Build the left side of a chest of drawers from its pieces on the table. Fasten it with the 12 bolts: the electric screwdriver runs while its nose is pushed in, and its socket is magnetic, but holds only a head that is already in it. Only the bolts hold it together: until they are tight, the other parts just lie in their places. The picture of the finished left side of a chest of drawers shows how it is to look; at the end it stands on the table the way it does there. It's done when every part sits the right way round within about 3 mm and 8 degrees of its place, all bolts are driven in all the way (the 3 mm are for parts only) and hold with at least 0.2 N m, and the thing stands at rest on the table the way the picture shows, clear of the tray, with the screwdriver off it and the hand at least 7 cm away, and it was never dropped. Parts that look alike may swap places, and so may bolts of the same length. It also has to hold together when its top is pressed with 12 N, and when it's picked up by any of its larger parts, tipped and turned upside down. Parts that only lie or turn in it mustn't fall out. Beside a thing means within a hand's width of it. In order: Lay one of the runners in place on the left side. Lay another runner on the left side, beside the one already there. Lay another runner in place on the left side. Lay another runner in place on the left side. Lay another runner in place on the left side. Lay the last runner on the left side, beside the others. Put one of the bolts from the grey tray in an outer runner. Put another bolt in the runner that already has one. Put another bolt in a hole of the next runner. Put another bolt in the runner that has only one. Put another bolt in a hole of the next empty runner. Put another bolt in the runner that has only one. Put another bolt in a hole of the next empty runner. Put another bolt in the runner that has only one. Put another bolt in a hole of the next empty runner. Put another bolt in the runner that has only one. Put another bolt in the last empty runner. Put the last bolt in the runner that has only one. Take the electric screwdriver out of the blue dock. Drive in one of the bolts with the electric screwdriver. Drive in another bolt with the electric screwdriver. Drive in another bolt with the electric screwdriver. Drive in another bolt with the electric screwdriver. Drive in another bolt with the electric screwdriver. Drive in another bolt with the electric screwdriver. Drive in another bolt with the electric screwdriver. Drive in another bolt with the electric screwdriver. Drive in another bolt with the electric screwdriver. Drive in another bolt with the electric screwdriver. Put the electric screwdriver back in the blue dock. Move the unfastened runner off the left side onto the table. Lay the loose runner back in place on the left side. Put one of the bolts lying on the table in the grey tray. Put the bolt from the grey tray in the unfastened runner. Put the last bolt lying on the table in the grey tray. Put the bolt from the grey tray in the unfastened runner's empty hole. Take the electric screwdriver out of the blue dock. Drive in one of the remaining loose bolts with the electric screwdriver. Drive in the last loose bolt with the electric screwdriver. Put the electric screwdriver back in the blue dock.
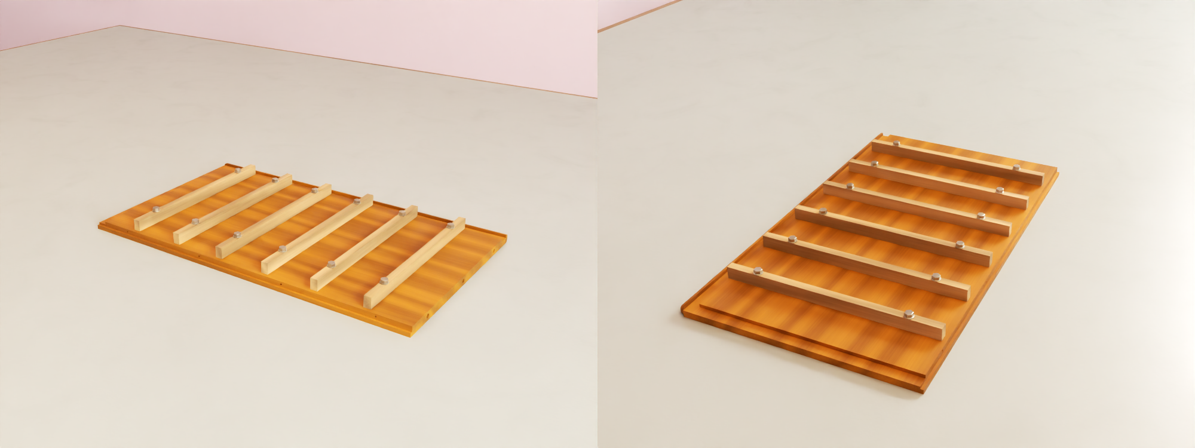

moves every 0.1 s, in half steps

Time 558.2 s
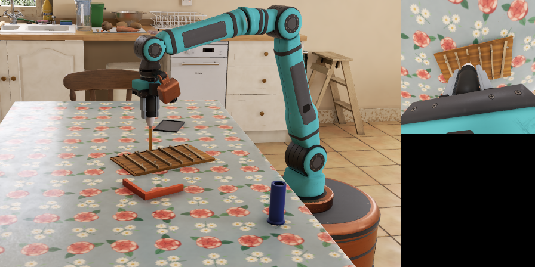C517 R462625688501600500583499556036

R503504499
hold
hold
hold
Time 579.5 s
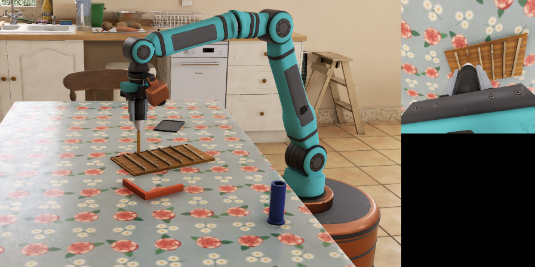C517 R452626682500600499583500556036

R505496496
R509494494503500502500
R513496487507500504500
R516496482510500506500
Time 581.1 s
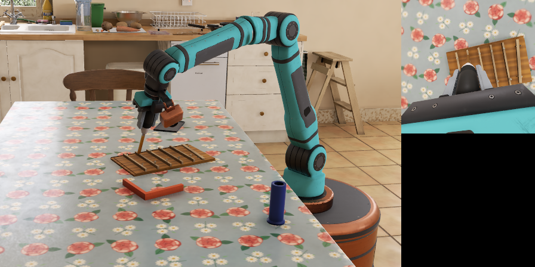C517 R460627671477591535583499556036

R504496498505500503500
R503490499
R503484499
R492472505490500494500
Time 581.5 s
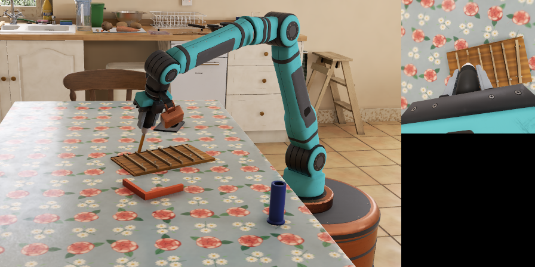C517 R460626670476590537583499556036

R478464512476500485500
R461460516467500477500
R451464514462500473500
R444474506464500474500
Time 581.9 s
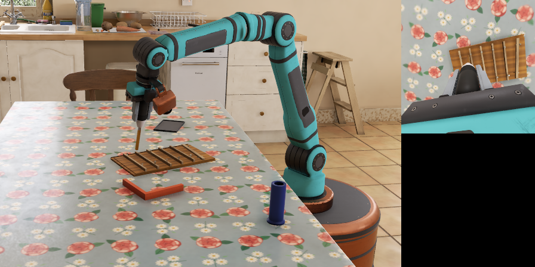C517 R454621672487597521582499557036

R440484502465500477500
R446488503468500479500
R455490507471500482500
R471492508478500486500
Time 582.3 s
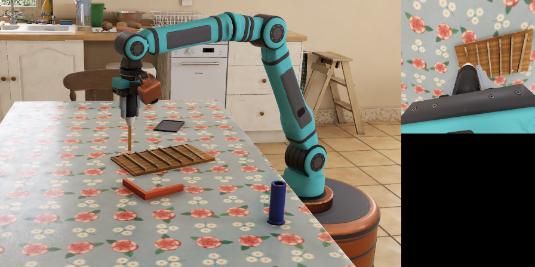C517 R446620673498600504582499557036

hold
hold
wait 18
R502496501
R500498504
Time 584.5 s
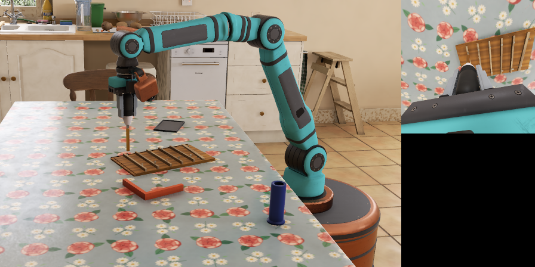C517 R444620673501600500582500557036

R497500508
R498502511
R500504512
R501504510
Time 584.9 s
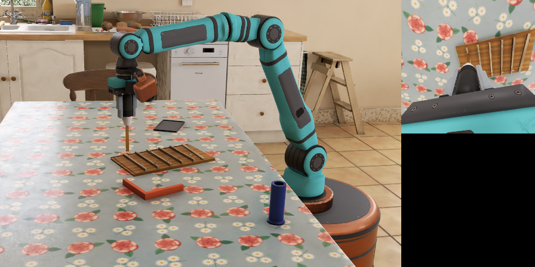C517 R444621675501600500582500557036

R500504507
hold
R502498501
hold
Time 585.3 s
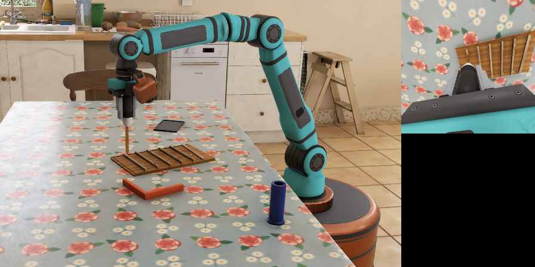C517 R444622675501600500582500557036

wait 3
R503498499
R502502501
R502506501
hold
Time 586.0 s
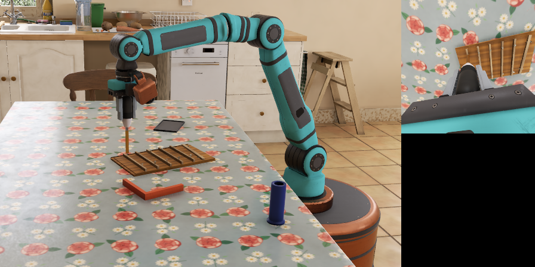C517 R444623675501600500582500557036

hold
hold
hold
hold
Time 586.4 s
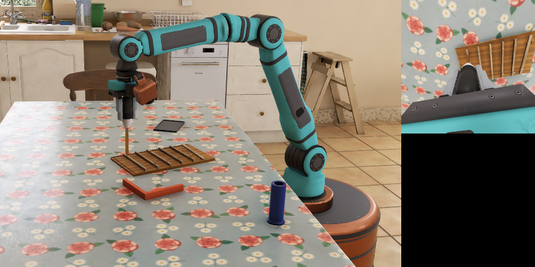C517 R443623676500600500582500557036

hold
hold
hold
hold
R500498500
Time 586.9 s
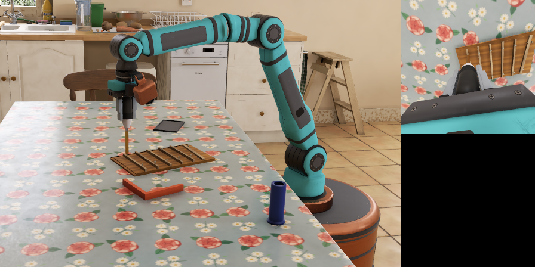C517 R443623676500600500582500557036

hold
hold
R500500500
R500502500
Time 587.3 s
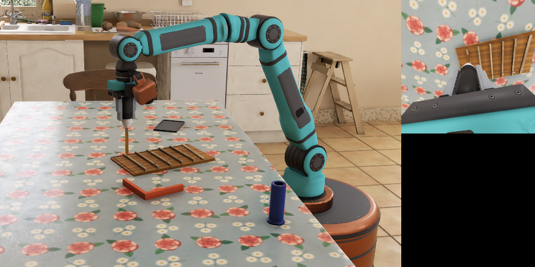C517 R443623675501600500582500557036

R500504500
hold
hold
hold
hold
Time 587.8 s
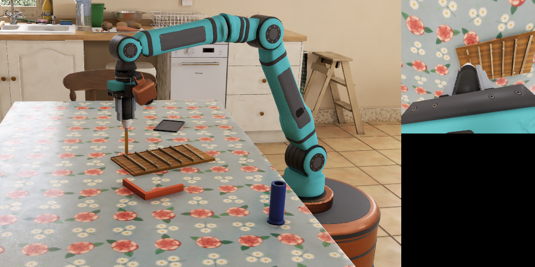C517 R443623675501600500582500557036

hold
hold
hold
R502504501
R503506502
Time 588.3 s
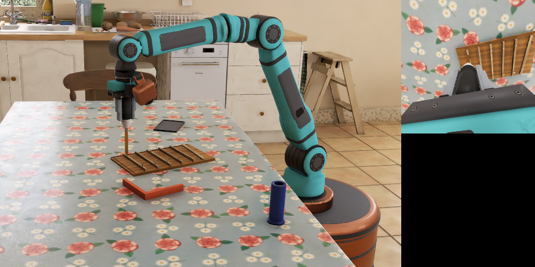C517 R443623675501600500582500557036

hold
R503506502
hold
R502506501
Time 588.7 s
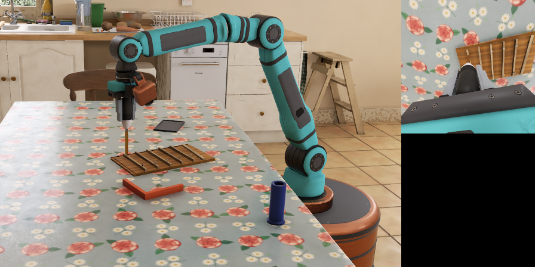C517 R443624676500600499582500557036

hold
hold
hold
hold
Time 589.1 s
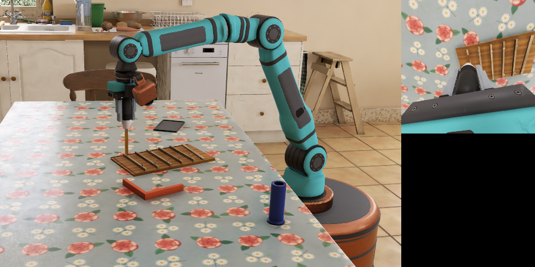C517 R443624676501600499582500557036

R502506501
hold
hold
hold
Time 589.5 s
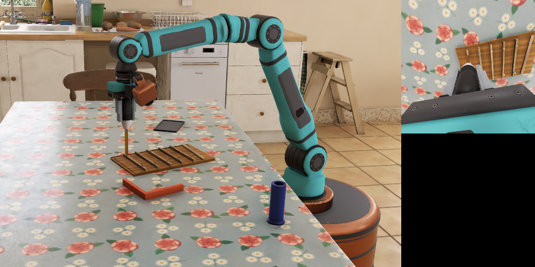C517 R443624676501600499582500557036

hold
hold
hold
R500506500
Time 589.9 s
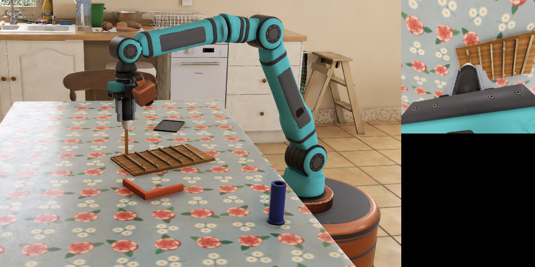C517 R443624676501600499582500557036

hold
hold
hold
R503506499
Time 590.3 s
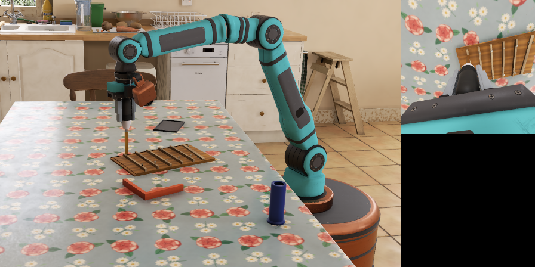C517 R443624675501600499582500557036

hold
hold
hold
hold
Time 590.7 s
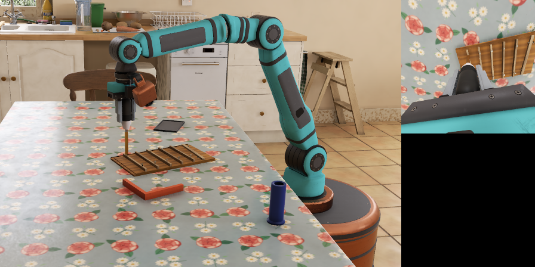C517 R443625675501600500582500557036

hold
hold
R502506501
hold
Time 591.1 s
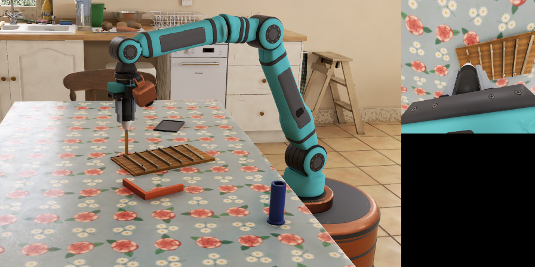C517 R443625675501600500582500557036

hold
hold
R503506499
hold
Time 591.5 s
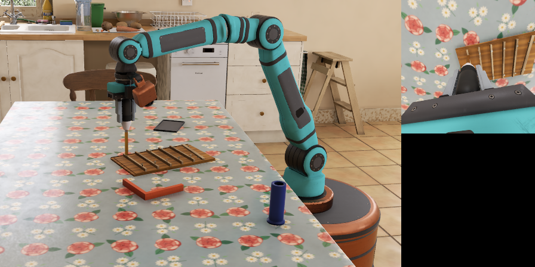C517 R443625675501600499582500557036

R502506501
hold
hold
hold
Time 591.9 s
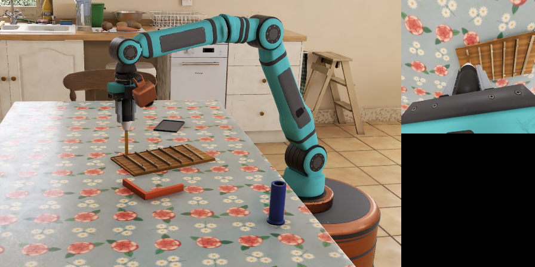C517 R443625676501600499582500557036

hold
hold
hold
R502506501
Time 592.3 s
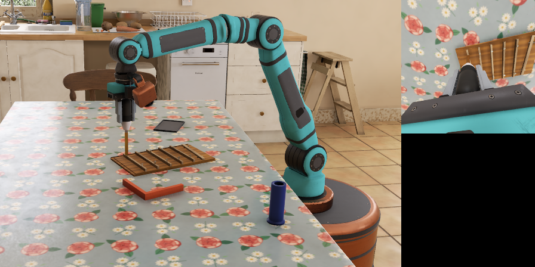C517 R443625676501600499582500557036

hold
hold
hold
hold
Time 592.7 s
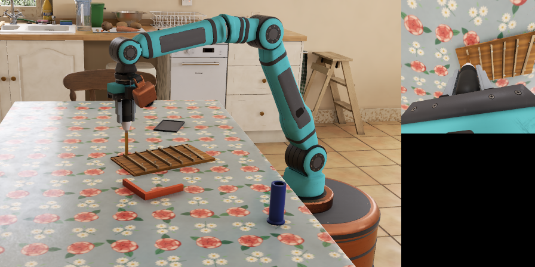C517 R443625676501600499582500557036

R502506501
hold
hold
hold
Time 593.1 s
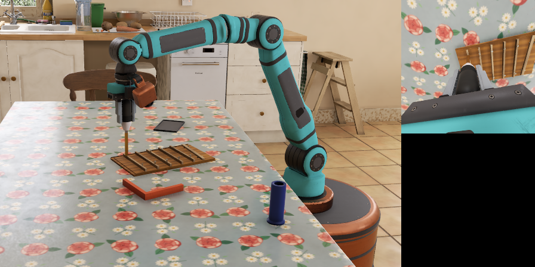C517 R443625676501600499582500557036

hold
R502506501
hold
hold
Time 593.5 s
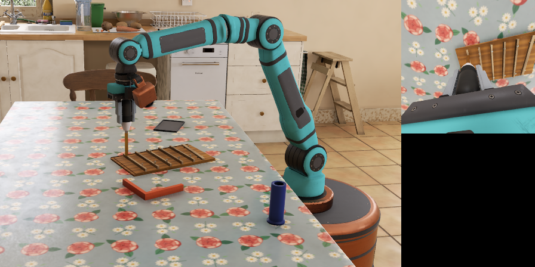C517 R443626676501600499582500557036

hold
hold
hold
hold
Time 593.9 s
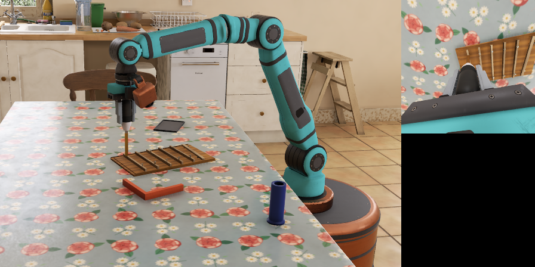C517 R443626675501600499582500558036

hold
hold
hold
hold
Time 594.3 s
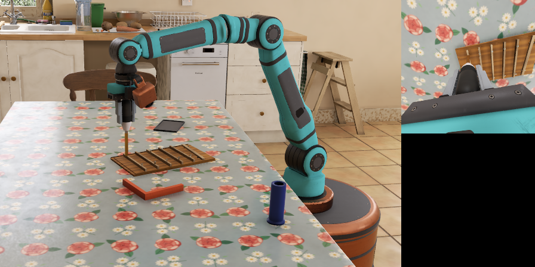C517 R443626676501600499582500557036

hold
hold
hold
hold
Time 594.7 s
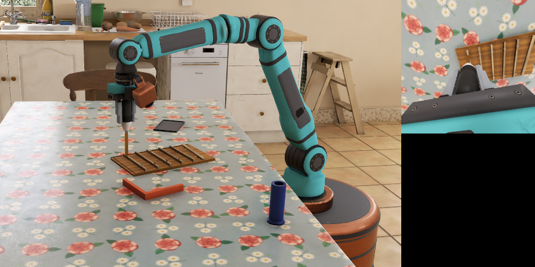C517 R443626676501600499582500557036

hold
hold
hold
hold
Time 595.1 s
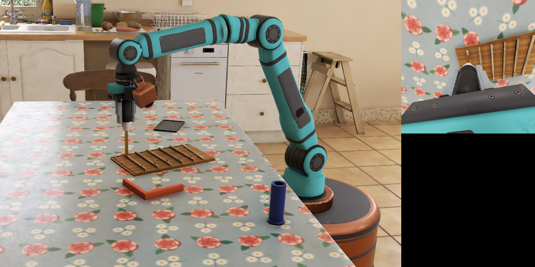C517 R443626676501600499582500557036

hold
hold
hold
hold
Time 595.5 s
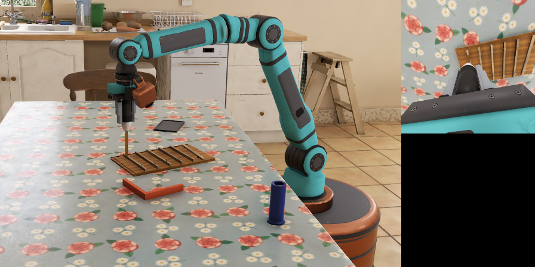C517 R443626676501600499582500557036

hold
hold
hold
hold
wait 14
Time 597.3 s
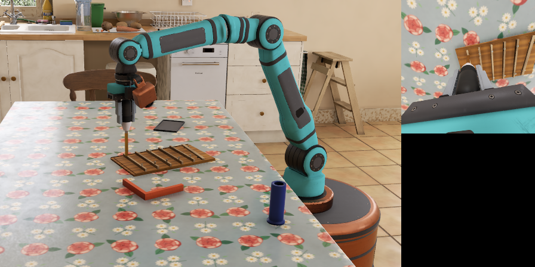C517 R443626676501600499582500557036

hold
R503502499
R504498498
R509494494503500502500
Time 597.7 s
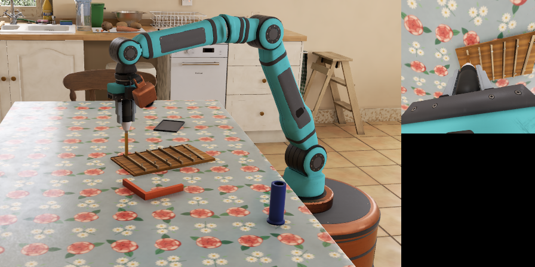C517 R443625675500600500582500557036

R512494489505500503500
R515496484510500506500
R517498480513500509500
R520500477515500510500
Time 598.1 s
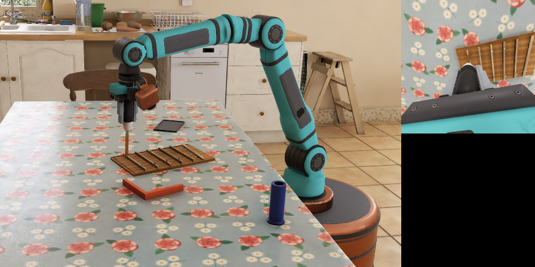C517 R445625673495600507582500557036

R522502474517500511500
R520504473518500512500
R521504471518500512500
R520506473518500512500
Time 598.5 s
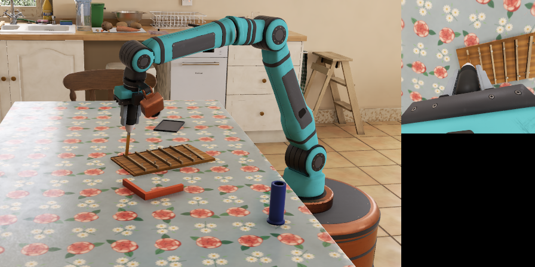C517 R447625669487597520582499557036

R522506474518500512500
R521506475518502512500
R519508479518502512500
R515506484517502511500
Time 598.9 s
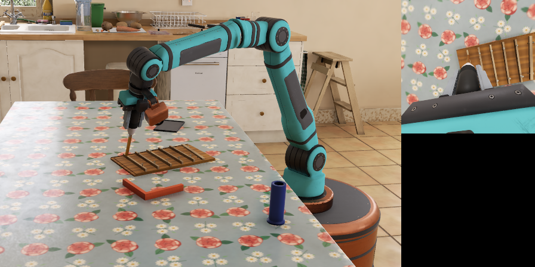C517 R449626666479593532583499556036

R512504489513500509500
R509500494510500506500
R504496498
R503492499504500500500
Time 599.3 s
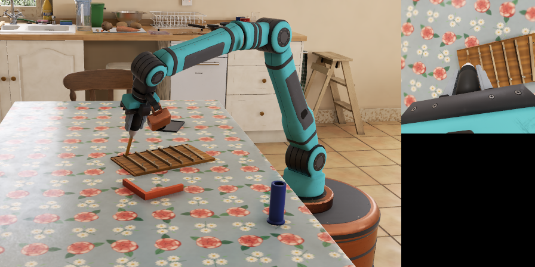C517 R450627664476590537583499556036

R503484499
R503476499496500495500
R502470501487500491500
R503470495478500486500
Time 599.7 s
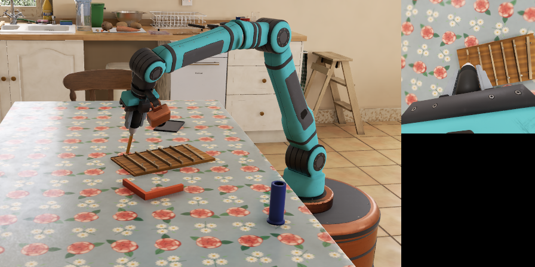C517 R451624664479592534583498556036

R510470485475500484500
R521474471473500483500
R530478460475500484500
R536482452475500484500
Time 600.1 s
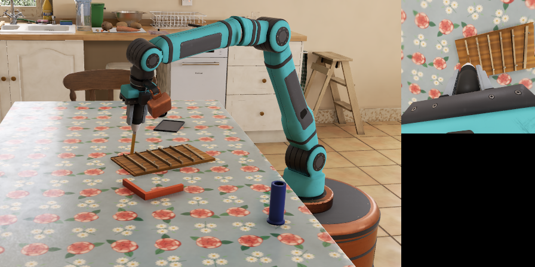C517 R453621659487597520583499556036

R539486447476500485500
R536488447478500483500
R535492453479500484500
R528492463481500485500
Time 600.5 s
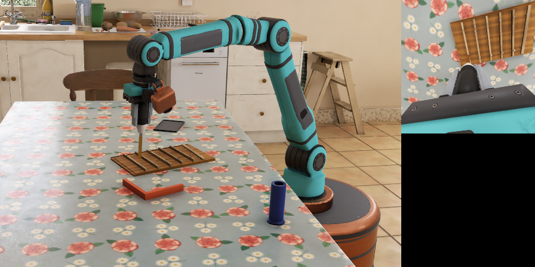C517 R459620651496600508582499557036

R520494477480500487500
R510494488485500490500
hold
R503496499495500497500
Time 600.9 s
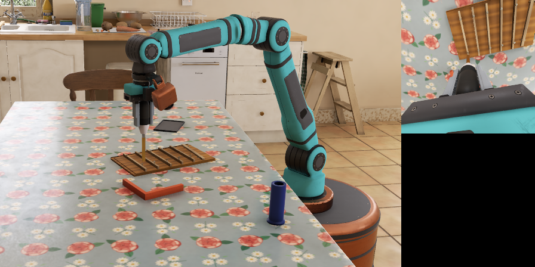C517 R460620649500600501583499557036

hold
hold
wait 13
R501496503
R496498507
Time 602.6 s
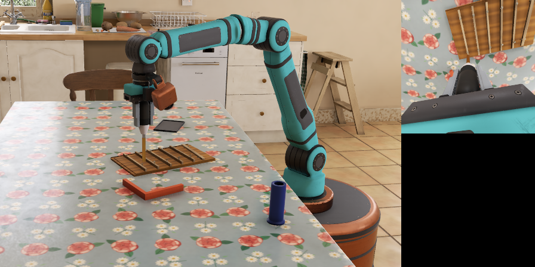C517 R460620649501600500582499557036

R492500512
R491504513
R491506513
R495506511
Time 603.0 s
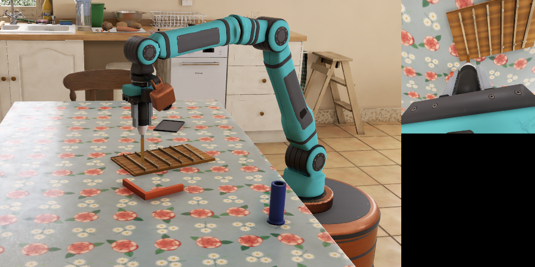C517 R459621650501600500582499557036

R497504508
hold
hold
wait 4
R502502501
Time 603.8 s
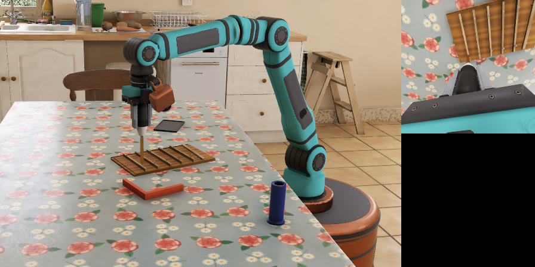C517 R458622651501600500582499557036

R503510499
R503514499
hold
hold
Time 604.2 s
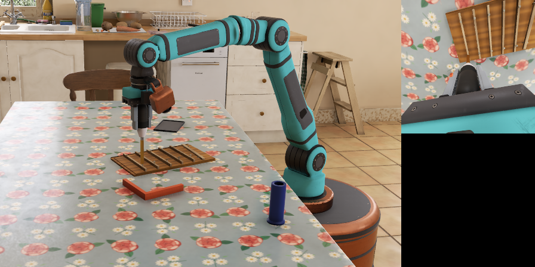C517 R459623651501600500583499556036

hold
R500504500
hold
hold
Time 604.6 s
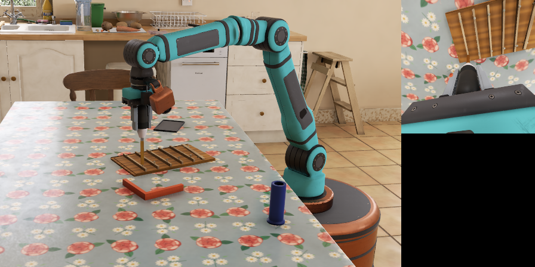C517 R459623651501600500582499557036

hold
hold
hold
hold
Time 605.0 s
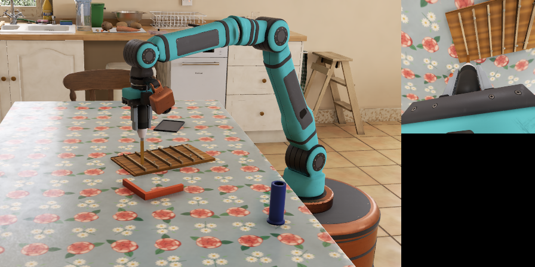C517 R459623651501600500582499557036

hold
hold
hold
hold
